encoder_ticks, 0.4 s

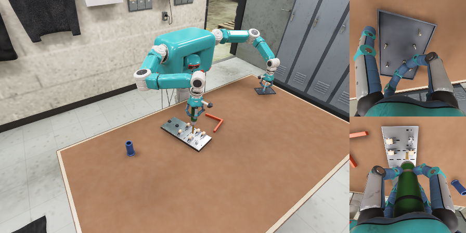R joints 69 66 -52 93 -92 101 -15, 494 -354 210, -1 -3 -100, -58 -82 3, 28, tips 0 -21 122, 22 0 122, 0 20 123, -19 0 122. L joints 56 79 -75 85 -88 66 -138, 451 503 30, 0 0 -100, -92 -40 0, 0, tips 0 5 110, 76 0 122, 0 -6 110, -85 0 118. Torso joints 412. Base. Camera 1071 -954 895, -60 48 -65, 63 78 0
2830,2802,1457,3101,1006,3193,1879,28,0,-21,122,22,0,122,0,20,123,-19,0,122,2688,2945,1191,3015,1047,2795,472,0,0,5,110,76,0,122,0,-6,110,-85,0,118,412,0,0,2048

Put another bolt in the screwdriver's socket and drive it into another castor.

2841,2807,1471,3087,1033,3208,1903,13,0,10,101,-21,-5,84,1,-21,88,21,-6,88,2683,2951,1198,3042,1055,2784,476,0,0,0,107,76,0,122,0,2,105,-85,0,118,412,0,0,2048
